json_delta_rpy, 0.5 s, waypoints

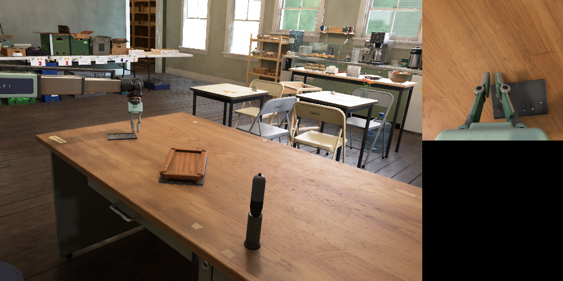R 807 -30 61, -21 -38 -90, -87 50 0, 11. Base. Camera -148 -1502 578, 68 66 -31, 71 -70 6

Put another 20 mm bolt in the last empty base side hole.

{"arm": {"position": {"x": -22.1, "y": 114.4, "z": -20.4}, "rotation": {"roll": -16.8, "pitch": 9.8, "yaw": 2.3}}}
